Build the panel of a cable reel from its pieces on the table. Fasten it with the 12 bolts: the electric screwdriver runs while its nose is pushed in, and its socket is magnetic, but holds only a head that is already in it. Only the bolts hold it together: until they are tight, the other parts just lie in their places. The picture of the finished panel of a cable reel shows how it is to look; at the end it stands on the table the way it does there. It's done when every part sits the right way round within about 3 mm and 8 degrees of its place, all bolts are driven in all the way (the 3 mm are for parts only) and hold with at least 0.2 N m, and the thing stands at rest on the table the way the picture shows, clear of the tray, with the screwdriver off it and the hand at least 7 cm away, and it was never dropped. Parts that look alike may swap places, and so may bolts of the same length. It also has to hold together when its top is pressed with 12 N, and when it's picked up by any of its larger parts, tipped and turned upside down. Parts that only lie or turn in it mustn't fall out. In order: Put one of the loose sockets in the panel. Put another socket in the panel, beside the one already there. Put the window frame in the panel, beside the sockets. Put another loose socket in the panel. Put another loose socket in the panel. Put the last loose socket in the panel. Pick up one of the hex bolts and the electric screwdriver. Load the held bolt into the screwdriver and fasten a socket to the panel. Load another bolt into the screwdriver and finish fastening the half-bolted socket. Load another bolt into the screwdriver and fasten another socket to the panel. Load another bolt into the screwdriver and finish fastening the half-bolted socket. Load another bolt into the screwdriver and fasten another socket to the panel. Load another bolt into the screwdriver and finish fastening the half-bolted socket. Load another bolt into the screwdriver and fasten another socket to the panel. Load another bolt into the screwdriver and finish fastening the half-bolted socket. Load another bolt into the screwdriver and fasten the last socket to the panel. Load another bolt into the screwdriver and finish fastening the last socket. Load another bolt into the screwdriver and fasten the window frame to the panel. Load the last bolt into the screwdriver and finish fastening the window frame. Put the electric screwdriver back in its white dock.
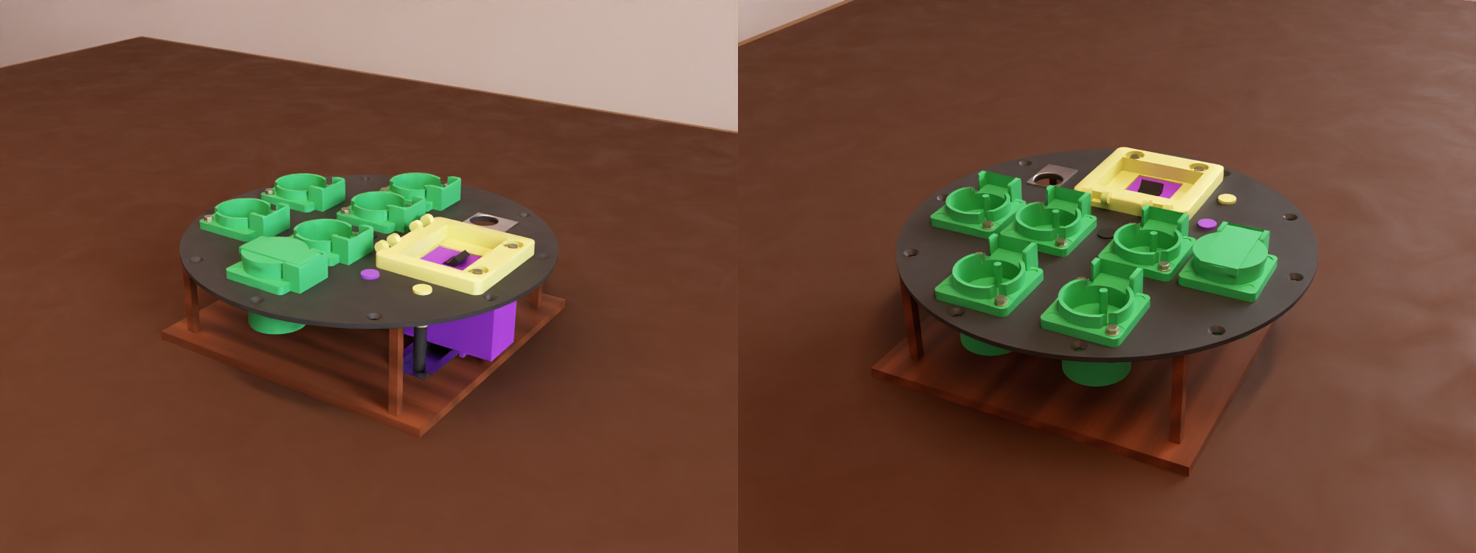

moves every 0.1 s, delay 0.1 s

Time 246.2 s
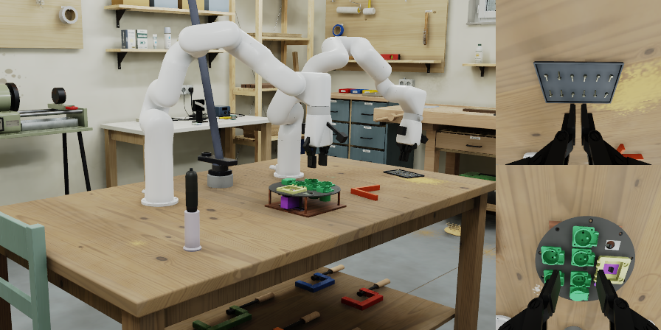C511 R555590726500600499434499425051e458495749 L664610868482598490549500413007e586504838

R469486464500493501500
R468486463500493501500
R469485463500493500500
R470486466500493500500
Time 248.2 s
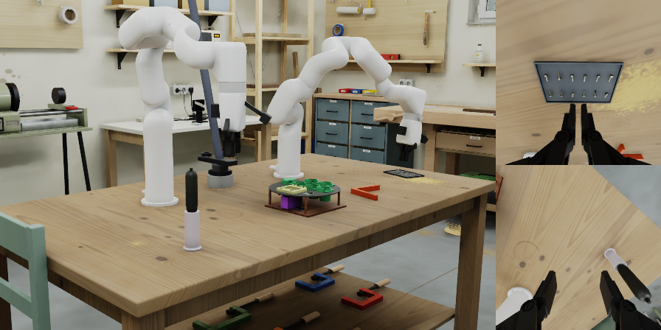C511 R487568648500600499480499402061e423487732 L664610868482598490549500413007e586504838

R470498463500494500500
R470499462500493500500
R470500463500493500500e539506495
R471502466500494500500
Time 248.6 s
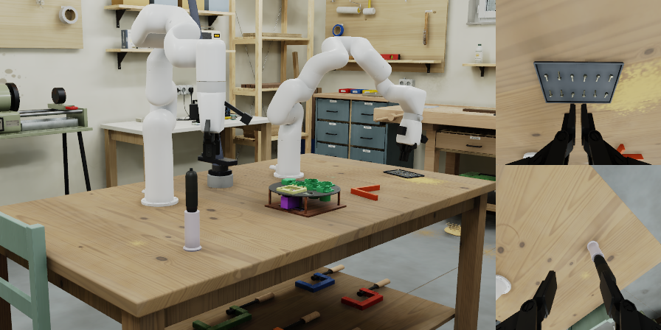C511 R474567633500600500491500400061e434488731 L664610868482598490549500413007e586504838

R475502471500495500500
R480502477499496500500
R488502485499497500500
R492502491500498500500
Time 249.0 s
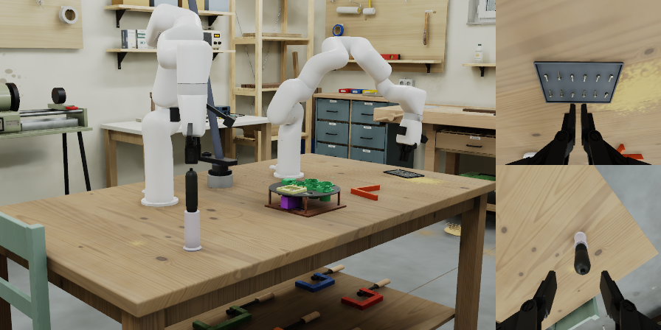C511 R464568621500600500498500400062e446492726 L664610868482598490549500413007e586504838

R497501496
hold
hold
hold
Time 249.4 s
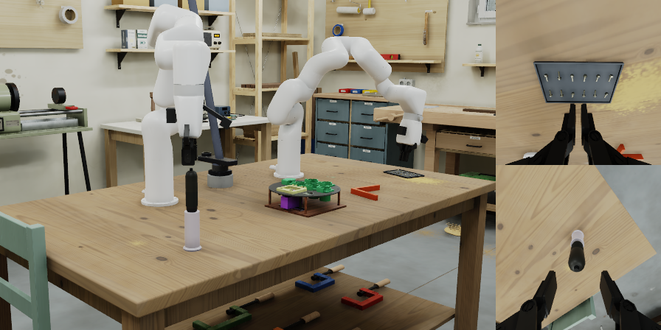C511 R463569620500600500499500400061e448493724 L664610868482598490549500413007e586504838

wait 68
R500501500 L501502500
R501505501 L502505499499501500500
R501511501 L503511498499502500500e507507495
R502517502 L504516497500503500500
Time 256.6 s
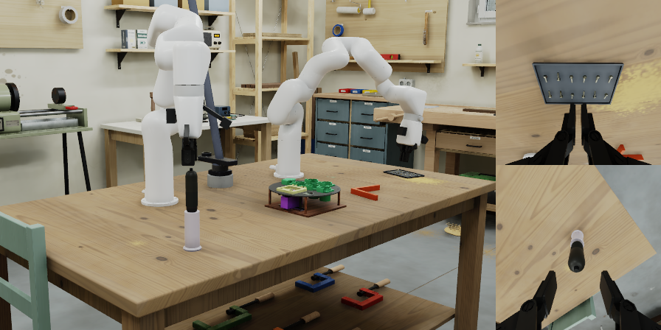C511 R463569620500600500499500400061e448493724 L665611868482598490548500412007e587505838

R501522501 L505520496500504500500
R501524500e509504499 L506519499500504500500
R500525500 L505518500500503500500
R501521500499500500500 L503514498
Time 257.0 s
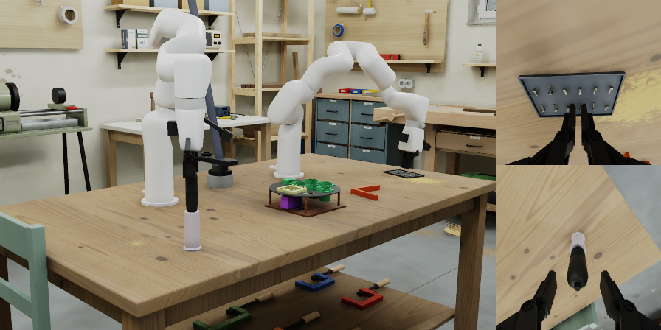C511 R464577620500600500499500400061e450494723 L667618867481598490544500410007e591509836

R500517500 L501510500
R501512501 L500506500
R500507501 L500505499
hold
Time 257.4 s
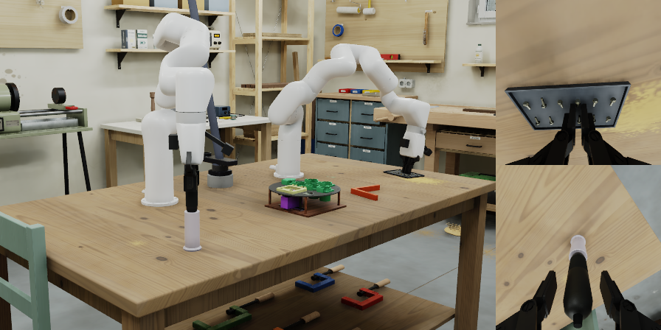C511 R464586620500600500499500400062e453495722 L668623866481598491542500409007e593512836

hold
L499503500500501500500
L499503500500501500495
hold
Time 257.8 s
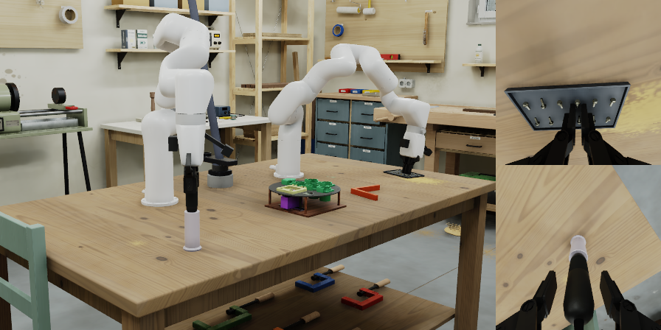C511 R464586620500600499499499400061e453495722 L668623866481598491542500409007e593512836

hold
R500501500
L499500499
hold
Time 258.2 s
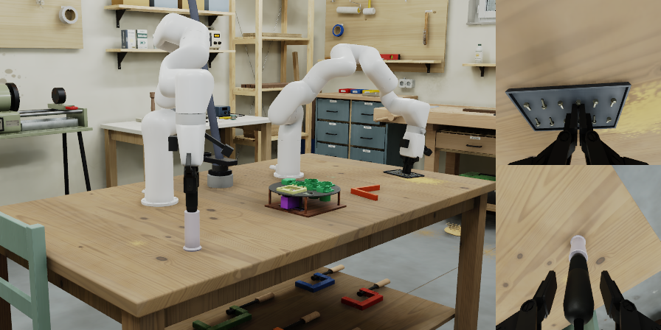C511 R464586620500600499499499400061e453495722 L668623867481598491542500409002e593512836

L499503499
R500499499500500500460
R500499499500500500460
R500500500500500500460
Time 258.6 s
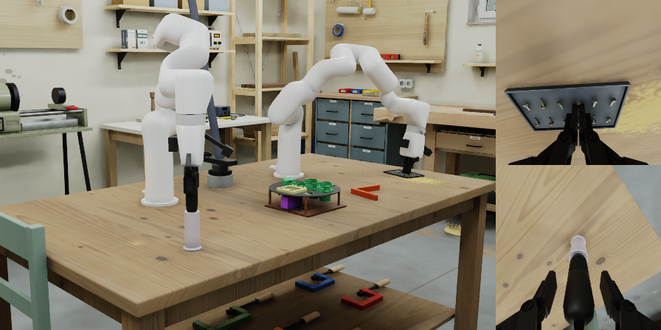C511 R464587620500600499499499400061e453495722 L668623866481598491542500409002e593511836

R500501501500500500460
R500500500500500500460
R500499500500500500463
hold
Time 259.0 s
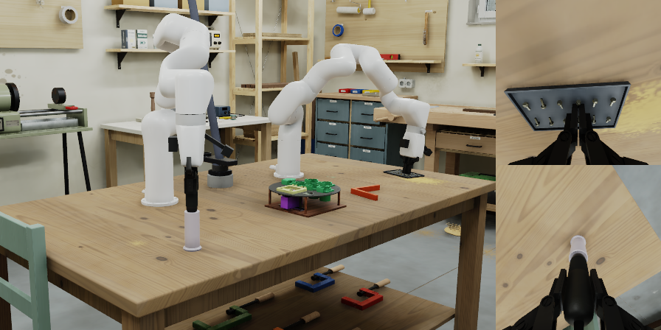C511 R464587620500600500499500400031e453495722 L668623866481598491542500409002e593511836

hold
hold
hold
hold
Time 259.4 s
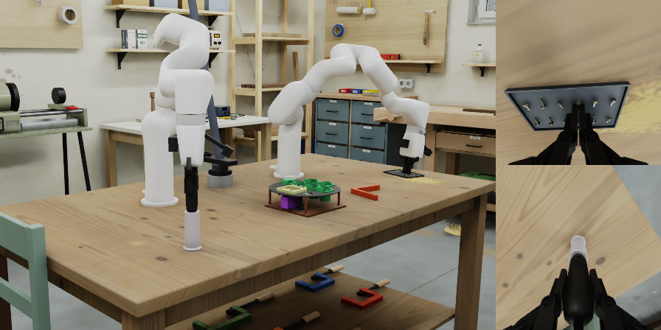C511 R464587620500600499499499400031e453495722 L668623866481598491542500409002e593511836

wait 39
L499502500
R500497500 L499500500
R500493500 L499498500
R500486500 L497494498499501499500
R501480499 L495490494497504498500
R500473499 L491489488494507497500
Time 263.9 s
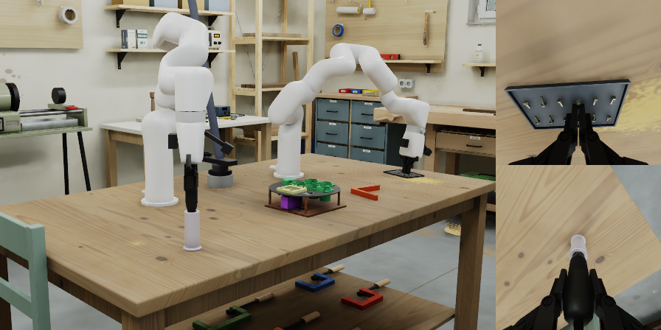C511 R464584620500600499499499400031e451495723 L667623866481598490541499409002e592510836

R500466500 L485490481492511496500
R499461500e493496505 L481491476490515495500
R501460501 L477493471487517494500
R502461501 L475495468485519493500
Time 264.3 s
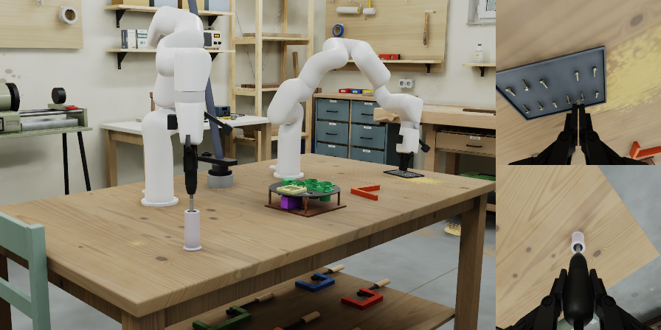C511 R463571620500600499499499400031e448493725 L661618859485597482526486404002e585503839

R500467501 L475496468485520492500
R503477503 L474495467485520492500
R506487507 L473496467485519493500
R513495515 L473495466485520493500
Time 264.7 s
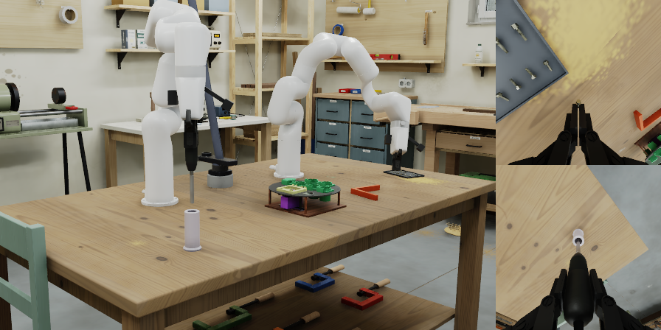C511 R464557621500600499499499400031e445491726 L650616845488593465495464407002e575495845

R520497523 L474496467485520493500
R527498532500499500500 L475495468485520493500
R531498538 L474496468484520493500
R532499541 L473495467484520492500
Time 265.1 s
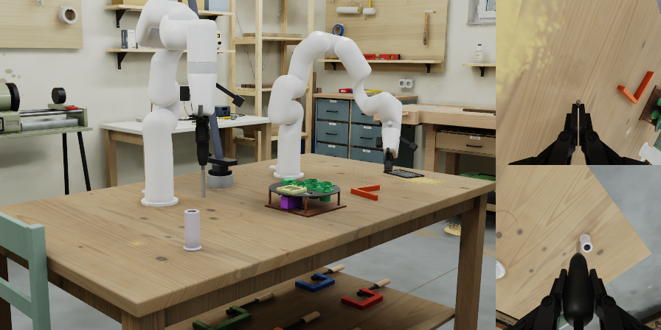C511 R472555630500600499499499400031e435489731 L639614830485585449464447423002e569492849

R532500542501499500500 L472496467485519492500
R532499542 L472496466485520493500
R533499543500499500500 L472496466485520493500
R534499543500499500500e486501500 L472497467485520493500
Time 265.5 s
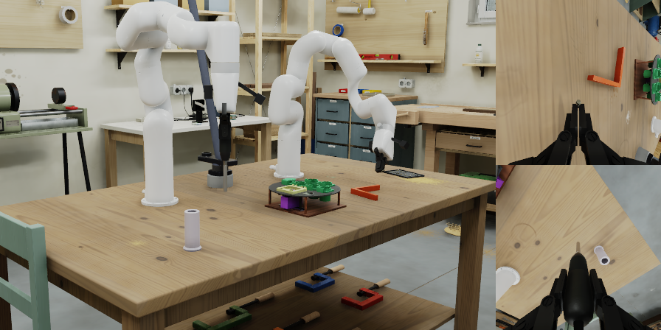C511 R486556648500600500500500400031e421488732 L627612816477574436438439451002e566491850

R533499543 L474496468484520492500
R533499543 L473496468484520493500
R532499542500499500500 L474495469485519493500
R533499543 L472494468485520492500
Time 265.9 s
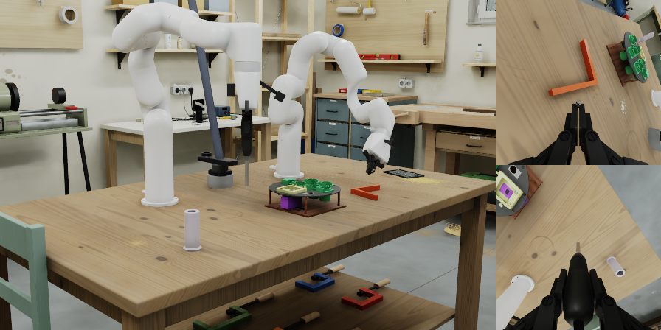C511 R501555666500600499501499400031e417488732 L615611802464562430422439487002e567492848

R532498542 L471494469485520492500
R532500541501499500500 L472495470485520493500
R534500541 L472495468485521493500
R533500541500499500500 L473495468485520493500
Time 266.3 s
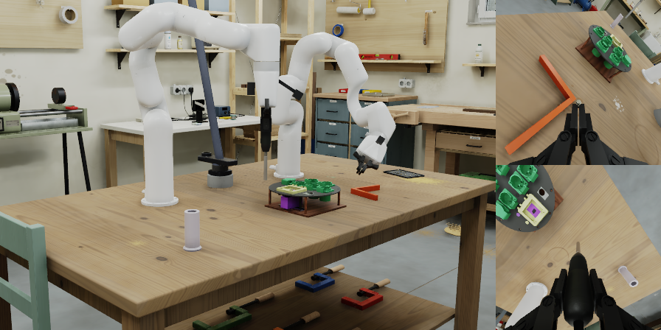C511 R515555685500600499502499400031e420487734 L603608788450551430417450524002e569493845

R532497541 L472495469485520493500e503505484
R532498541 L473495469485520492500
R534498542 L473495467485520492500
R533499541500499500500 L474496469485519493500
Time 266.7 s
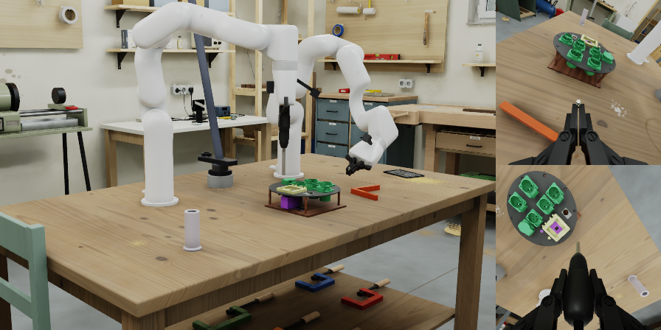C511 R529555702500600499503499400031e428487737 L591606774434542438425469558002e570495838

R533497542 L472496469485519493500
R533498542 L478497474488516494500
R534498542500499499500 L482497478490514495500
R533499542 L487499485493510496500
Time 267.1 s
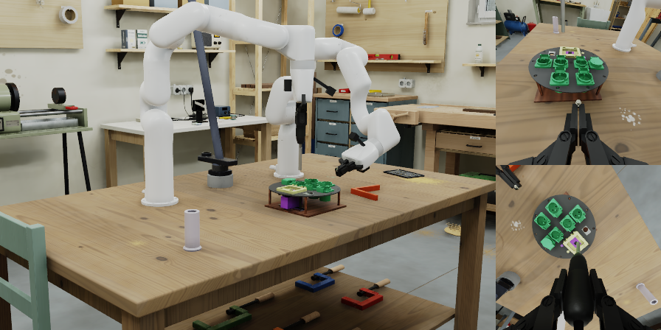C511 R544554720500600499504499400031e439488741 L580604762423538449442491581002e572498832

R532499541 L491499489495507497500
R531500541500499500500e529511518 L497500495
R532499543
R530498541
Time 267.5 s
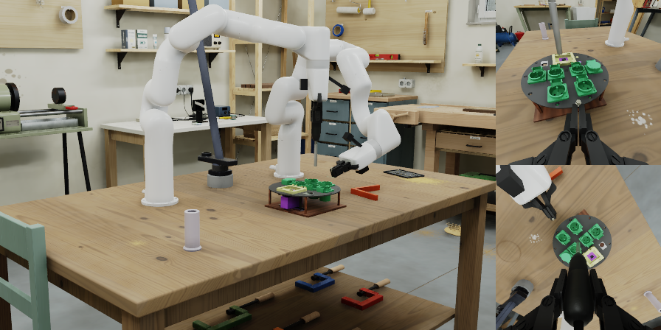C511 R558555738500600500505500400031e451492747 L576604757419537455451500587002e572499829

R527498534
R521499526
R514500518
R507499507
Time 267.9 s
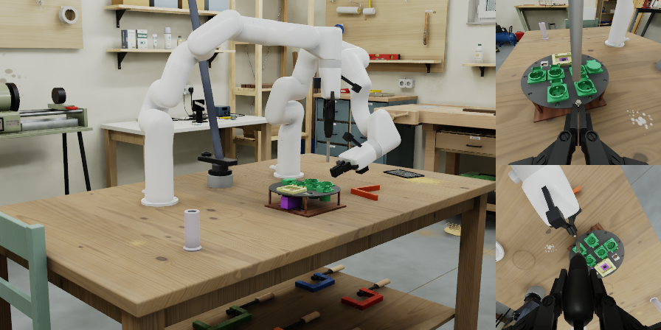C511 R569554754500600499506499400031e463498754 L576604757419537455451500587002e572499829

hold
hold
hold
hold
hold
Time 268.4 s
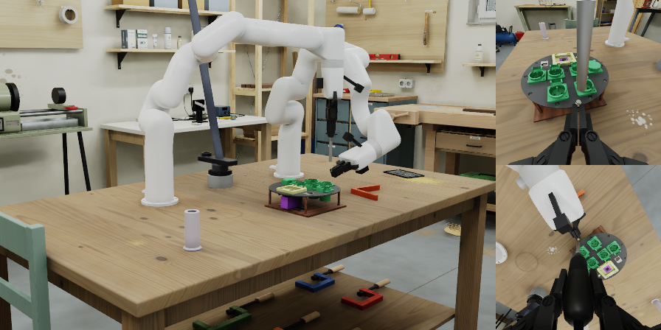C511 R571554756501600499505499400031e464499754 L576604757419537455451499587002e572499829

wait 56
R501502500
R502506500
R503510500
R503511500
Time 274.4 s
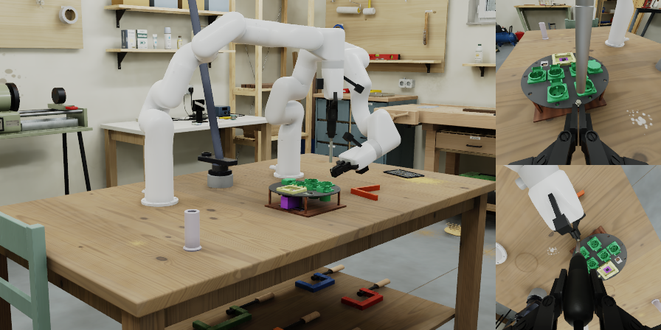C511 R571556755501600499505499400031e465499754 L576604757419537455451499587002e572499829

R502508500 L500499500
R501505500
R500502500
R499502500
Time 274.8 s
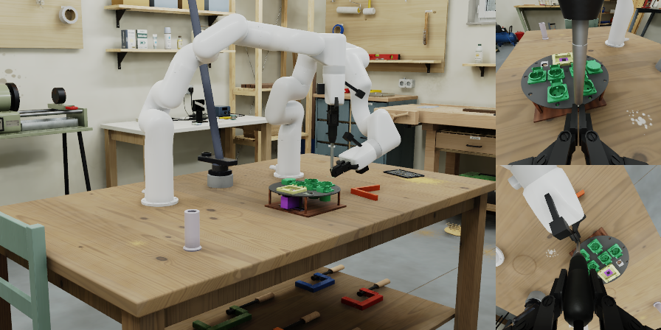C511 R572559755500600499505499400031e466500754 L576604757419538455451499587002e572499829

R500502499
hold
hold
hold
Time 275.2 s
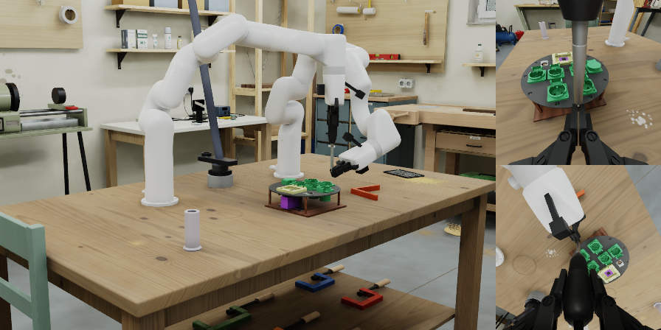C511 R572560755500600500506500400031e466500754 L576604757419538455451499587002e572499829

R500501500
R500501501
hold
R499501500500501500500
R499501500500510500500
R500502500500522500500 L500499500499500500500
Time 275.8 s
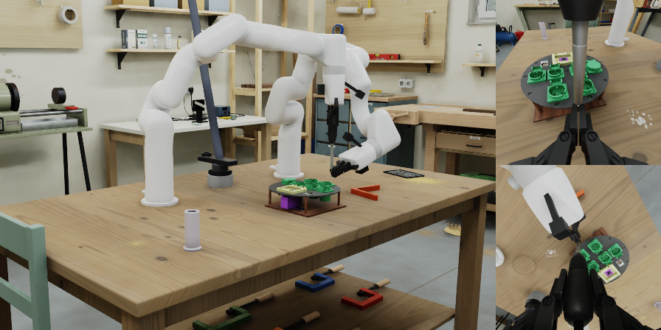C511 R572560755500600499503499400031e465500754 L576604757419538455451499587002e572499829

R500502501500535500500
R500502501500543500500e500502508
R500501500500547500500
R500501501500547500500
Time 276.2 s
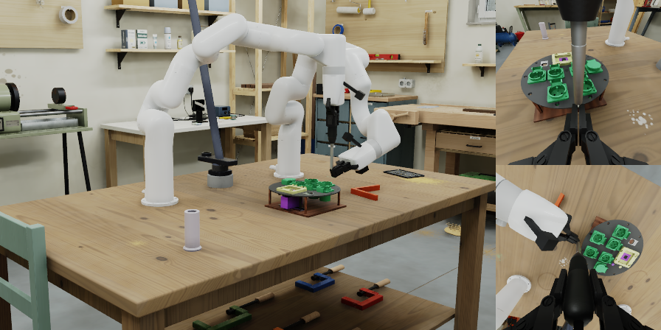C511 R572560755500600499451500413031e465500756 L576604757419538454451500587002e572499829

R500501501500546500500
R500502501500543500500
R500502500500531500500
R500502500500517500500
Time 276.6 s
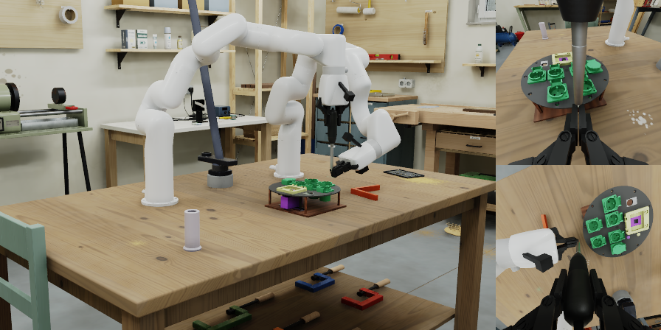C511 R572560755500600499408500461031e465501758 L576604757419538454451500587002e572499829

hold
R500502501500502500500
hold
hold
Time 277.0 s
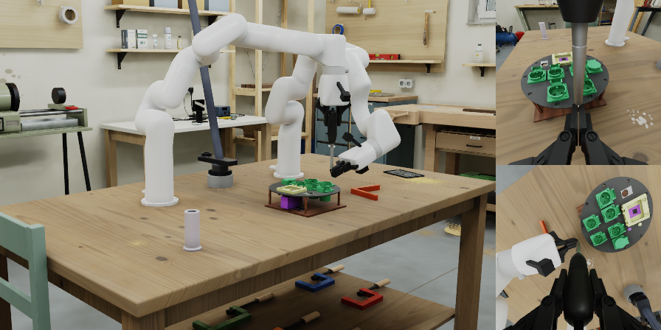C511 R572560756500600499404500471031e465501759 L576604757419538454451500587002e572499829

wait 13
R500501500
hold
R500500500
hold
hold
R500500500500499500500
R501500500
hold
hold
hold
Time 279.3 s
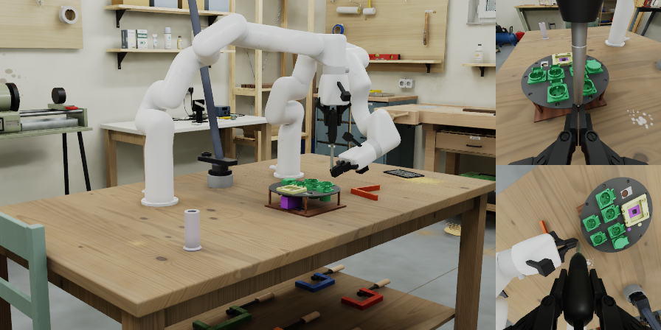C511 R572560755500600499404500470031e466501759 L576604757419538454451500587002e572499829

R500500501
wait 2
R500501500500498500500
R500501499500488500500
R500501499501475500500
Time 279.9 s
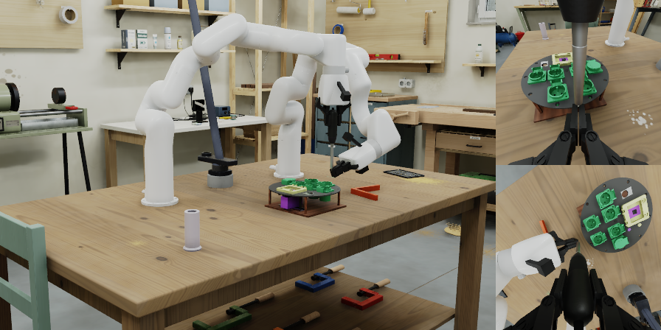C511 R572560756500600499405500469031e466501759 L576604757419538454451500587002e572499829

R500501499501464500500
R499500499500457500500
R500500500500453500500e499499498
R500500499500453500500
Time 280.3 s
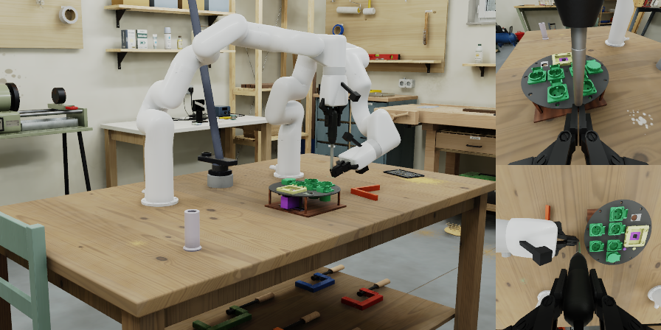C511 R572560755500600499431500428031e466500757 L576604757419537454451500587002e572499829

R500500499500454500500
R499500500500458500500
R500500499500471500500
R500500499500484500500
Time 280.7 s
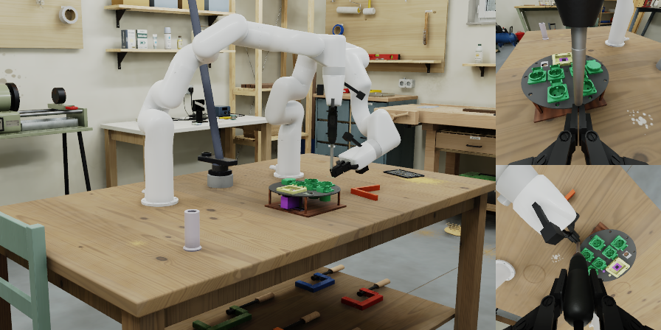C511 R572560755500600499491499400031e465500755 L576604757419537454451500587002e572499829

R500500500500494500500
hold
hold
hold
hold
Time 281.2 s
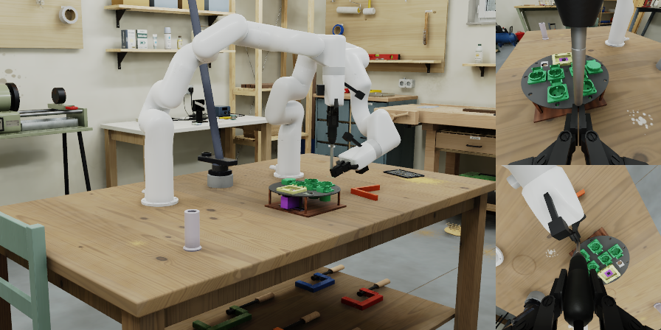C511 R572560755500600500506499400031e465500754 L576604757419537454451500587002e572499829

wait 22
L500499500500500501514
L500500500500500500503
hold
R500500500
hold
hold
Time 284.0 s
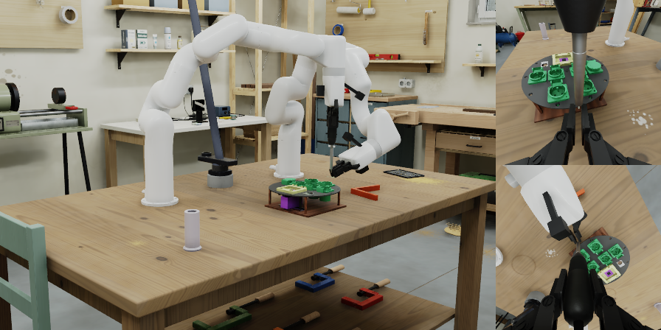C511 R572561755500600499506499400031e465500755 L576603757419538454451500587008e572499829

hold
L500500500
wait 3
R499497499 L502499501
R499496499 L504498503
R498494498 L507497505
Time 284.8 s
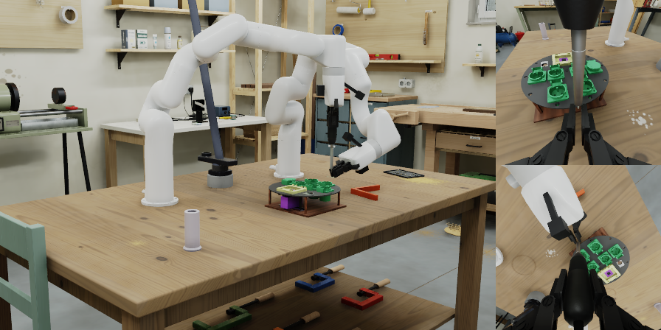C511 R572560755500600499506499400031e465500754 L576603757419537455451500587008e572499829

R496494497 L509497506501499501500
R494494494 L513497509503497502500
R493495491 L516497514505494502500
R491498486 L519498518507490504500
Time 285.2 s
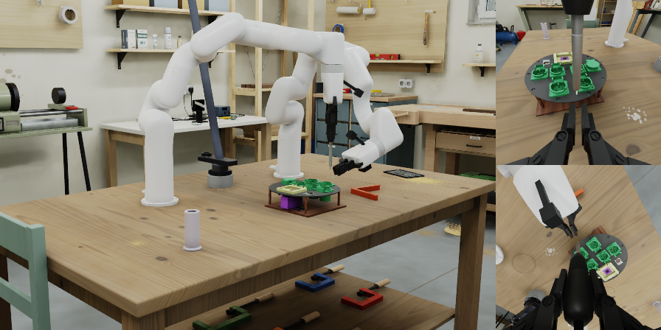C511 R570558754501600499506499400031e463498754 L580602760420537454449498586008e573499831

R490500481 L522501522510486506500
R489503477 L526503527513482507500
R488503478 L526504528514481507500
R487503477 L528506530515479508500
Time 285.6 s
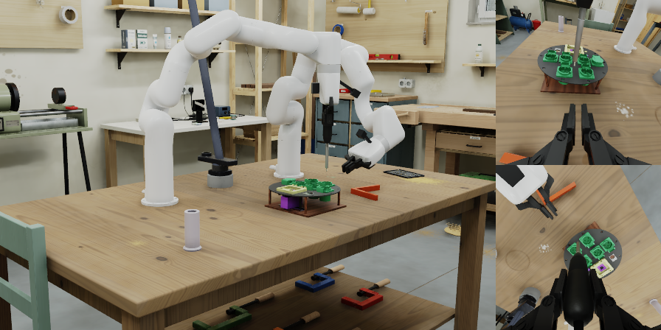C511 R566558746500600500506500400031e459496751 L589602769427539444434482573008e573497836

R487504477 L528505529515479508500
R487504477500500501500 L528505530516479508500
R487505477 L527505530516480508500
R487505477 L527505529515480508500
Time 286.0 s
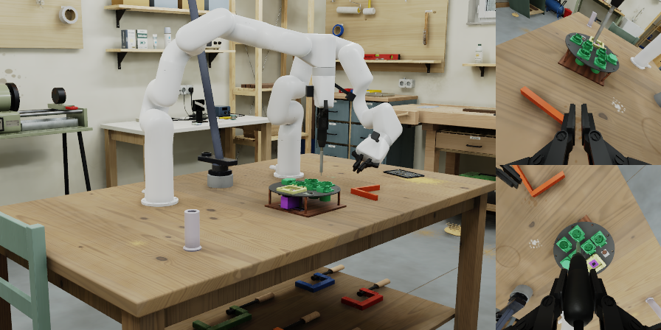C511 R561560736500600499506499400031e454493748 L602605782442546433419459543008e571494842

R488504477 L527505529515480508500
R489503479 L528506531516479508500
R490503482 L528505531516479507500
R492502487 L529505532516479507500
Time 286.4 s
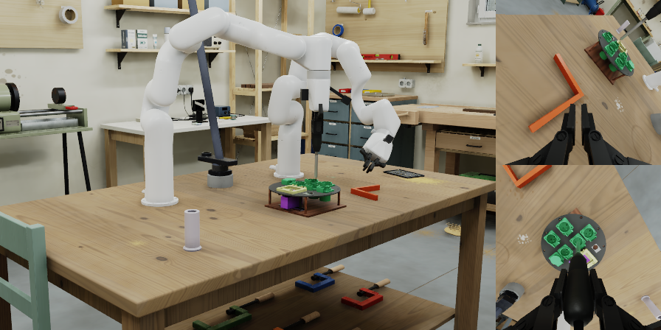C511 R555563727500600499506499400031e451491745 L613607795456555429418443506008e569493846

R496500491 L527504530515480508500
R498500495 L527504530515480508500
L527505532516479508500
L525505530516480507500
